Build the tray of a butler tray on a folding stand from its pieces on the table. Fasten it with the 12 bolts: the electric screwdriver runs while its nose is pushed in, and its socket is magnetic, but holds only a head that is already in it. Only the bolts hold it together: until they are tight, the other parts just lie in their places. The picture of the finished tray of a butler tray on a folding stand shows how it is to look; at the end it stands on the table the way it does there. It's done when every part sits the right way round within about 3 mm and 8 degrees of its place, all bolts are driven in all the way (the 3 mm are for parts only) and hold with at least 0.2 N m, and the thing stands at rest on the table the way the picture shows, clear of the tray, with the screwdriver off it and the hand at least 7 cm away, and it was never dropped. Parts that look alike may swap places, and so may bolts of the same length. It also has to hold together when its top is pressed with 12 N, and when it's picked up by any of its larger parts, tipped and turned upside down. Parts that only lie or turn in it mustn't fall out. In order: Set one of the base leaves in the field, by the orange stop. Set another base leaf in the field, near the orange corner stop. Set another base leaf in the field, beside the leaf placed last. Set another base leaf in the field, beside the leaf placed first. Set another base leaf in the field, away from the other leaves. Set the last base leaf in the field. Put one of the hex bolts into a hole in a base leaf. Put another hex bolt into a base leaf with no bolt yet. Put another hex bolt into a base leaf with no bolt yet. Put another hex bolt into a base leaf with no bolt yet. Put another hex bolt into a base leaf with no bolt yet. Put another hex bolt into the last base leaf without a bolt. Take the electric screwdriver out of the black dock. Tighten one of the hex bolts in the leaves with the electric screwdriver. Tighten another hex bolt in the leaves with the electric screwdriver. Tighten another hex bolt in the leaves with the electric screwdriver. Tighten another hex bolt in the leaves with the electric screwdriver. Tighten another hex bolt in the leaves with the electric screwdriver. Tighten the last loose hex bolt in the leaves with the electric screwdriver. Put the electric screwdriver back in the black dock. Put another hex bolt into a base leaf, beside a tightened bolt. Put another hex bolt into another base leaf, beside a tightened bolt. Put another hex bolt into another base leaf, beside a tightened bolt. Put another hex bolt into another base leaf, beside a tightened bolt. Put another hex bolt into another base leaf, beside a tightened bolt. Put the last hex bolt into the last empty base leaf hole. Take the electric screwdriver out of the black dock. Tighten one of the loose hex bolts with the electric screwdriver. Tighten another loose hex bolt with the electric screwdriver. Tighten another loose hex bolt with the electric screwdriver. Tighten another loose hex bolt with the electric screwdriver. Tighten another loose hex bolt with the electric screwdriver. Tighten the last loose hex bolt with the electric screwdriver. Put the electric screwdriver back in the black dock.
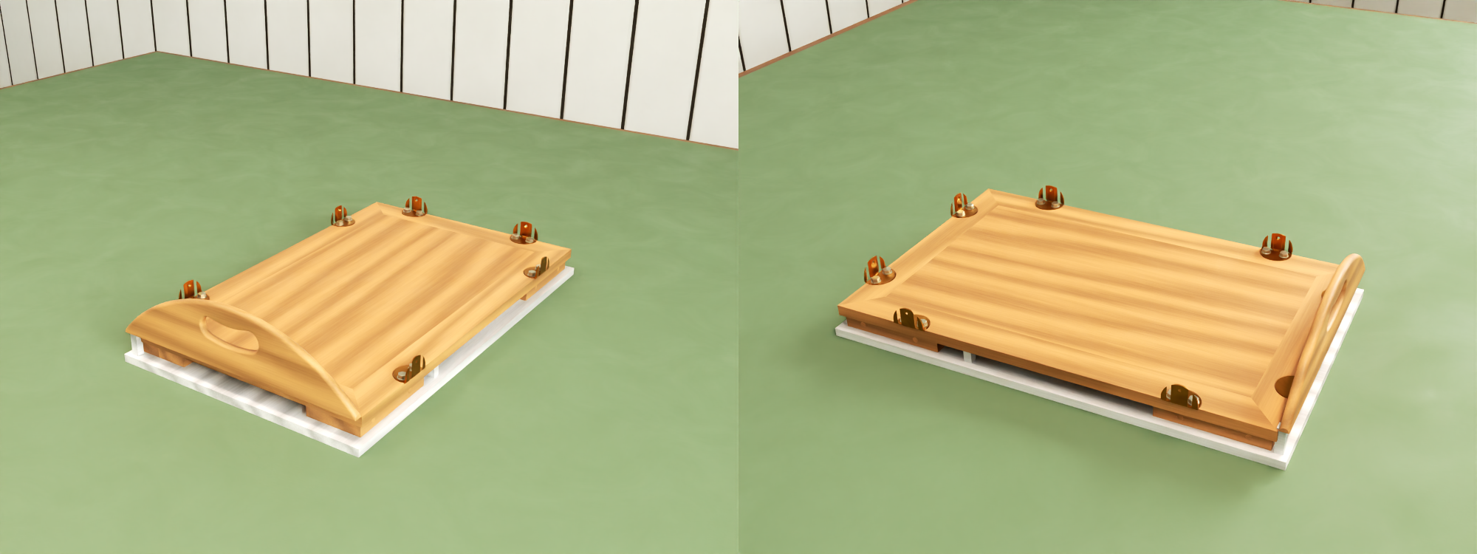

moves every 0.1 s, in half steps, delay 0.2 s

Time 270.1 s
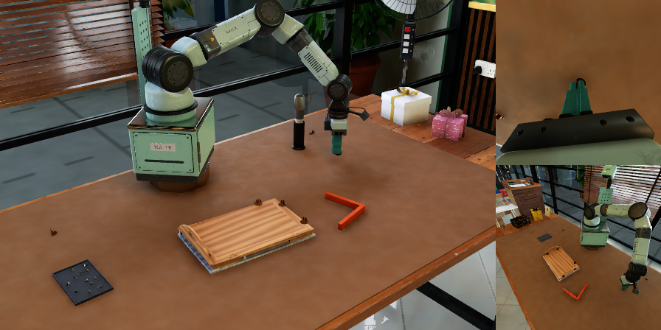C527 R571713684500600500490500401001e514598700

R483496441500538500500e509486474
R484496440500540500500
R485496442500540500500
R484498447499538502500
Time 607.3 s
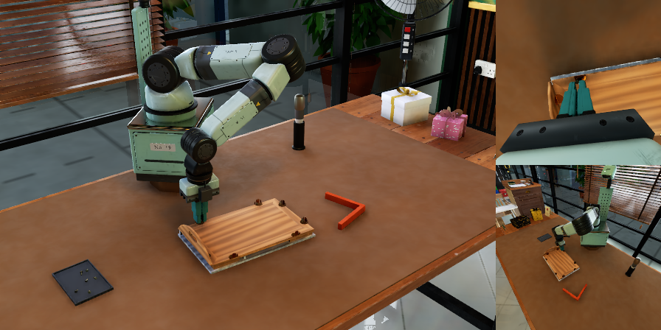C527 R463711580495600508587500549006e522609616

R497506500500502500500
R499506502
hold
R500504500
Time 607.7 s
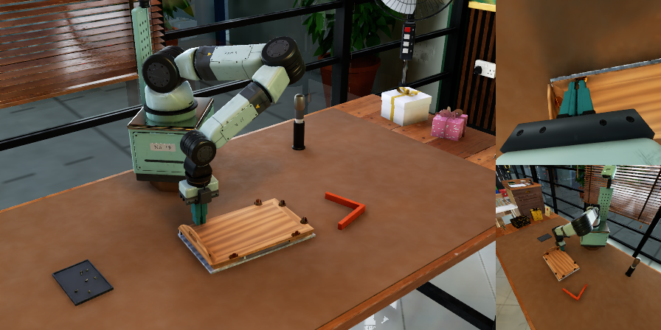C527 R462712580495600508588500548006e522611615

R500502500
hold
hold
hold
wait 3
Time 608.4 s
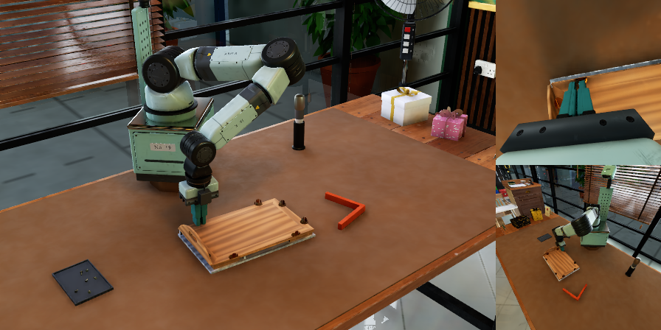C527 R462713580495600508588500548006e522611615

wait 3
R500502500
R500504500
R499504502
R499504502
R500504500
hold
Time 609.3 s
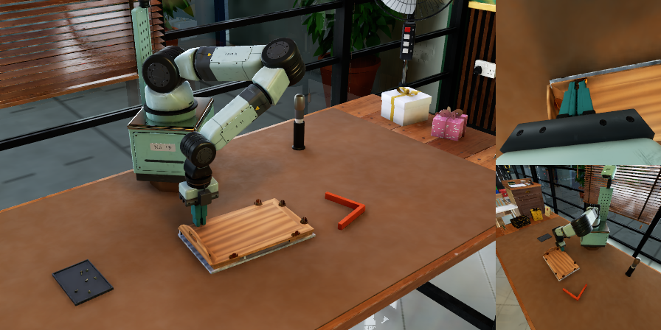C527 R462713580495600508588500548006e522611615

hold
hold
hold
hold
R500504500500500500500
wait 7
Re425378427
hold
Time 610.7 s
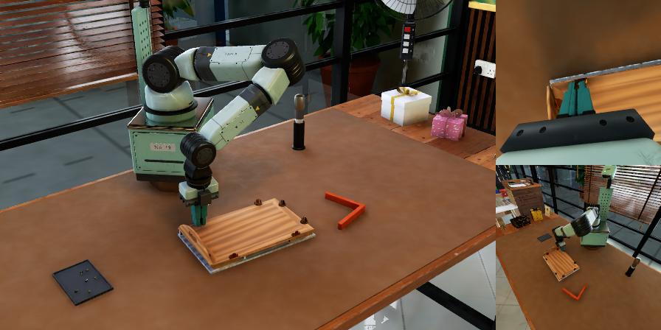C527 R462713580495599509588500548006e522611615

hold
R500498500
R500496500
hold
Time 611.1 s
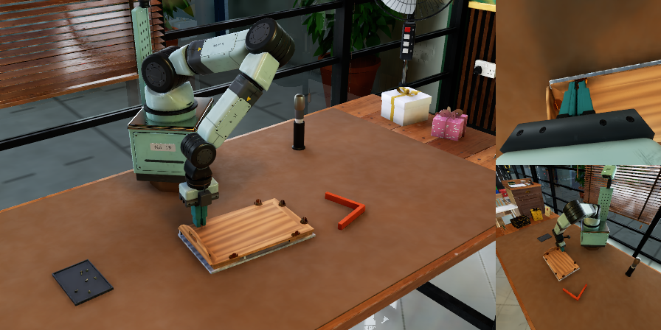C527 R462714580495600509588500548006e512596606

R500498500
R500498500
hold
hold
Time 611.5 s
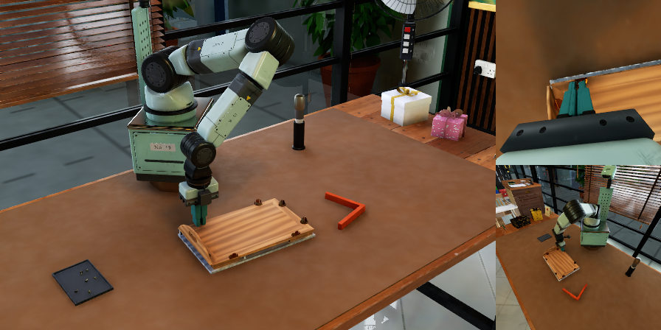C527 R462713580495600509588500548006e512596606

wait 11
R500498497
hold
hold
hold
hold
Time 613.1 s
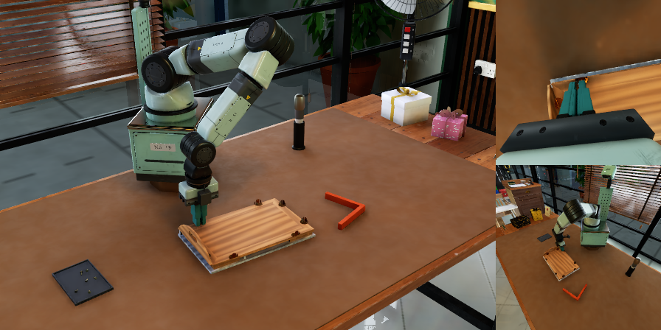C527 R462713580495600509588500548006e512595606

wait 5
R499502502
hold
R500500500
hold
hold
hold
hold
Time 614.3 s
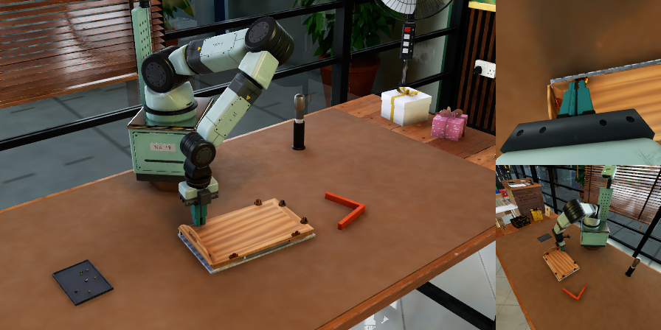C527 R462713580495600509588500548006e512595606

R500502500
hold
R500504500
R500504500
R500504500
R500504500
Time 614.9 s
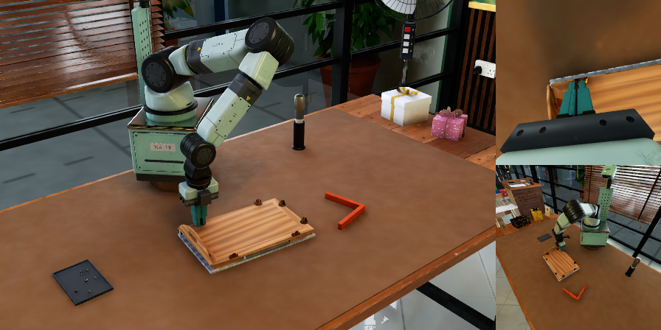C527 R462714580495600509588500548006e512596606

R499504502
hold
hold
hold
R500502500
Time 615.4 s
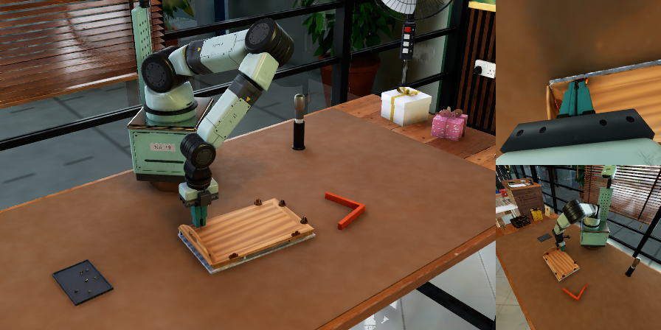C527 R462714580495600509588500548006e512596605

hold
hold
R500504500
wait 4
Re438442453
hold
R500504500500500500514
